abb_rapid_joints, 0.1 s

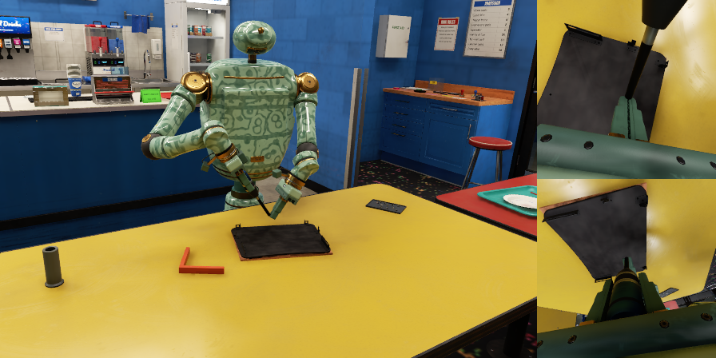R joints 46 38 -37 102 110 -104 172, 482 -154 197, 5 55 -84, -99 12 2, 36. L joints 39 -9 -27 70 70 -108 151, 491 -64 84, -4 -52 -85, -100 9 -1, 1. Torso joints 351. Base. Camera 1794 -624 661, -88 36 -30, 37 93 3
T_ROB_R: MoveAbsJ [45.7,38.4,-36.6,102.0,110.1,-103.8,172.0], vmax, fine, tool0;
T_ROB_R: g_MoveTo 36.2;
T_ROB_L: MoveAbsJ [38.5,-9.0,-26.6,70.3,69.9,-107.9,150.9], vmax, fine, tool0;
T_ROB_L: g_MoveTo 0.7;
Set_torso [351.1];
Set_base [0.0,0.0,0.0];

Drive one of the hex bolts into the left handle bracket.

T_ROB_R: MoveAbsJ [55.4,46.0,-52.5,102.1,112.1,-88.8,172.9], vmax, fine, tool0;
T_ROB_R: g_MoveTo 0.3;
T_ROB_L: MoveAbsJ [38.5,-9.1,-26.6,70.5,70.0,-107.8,150.9], vmax, fine, tool0;
T_ROB_L: g_MoveTo 0.1;
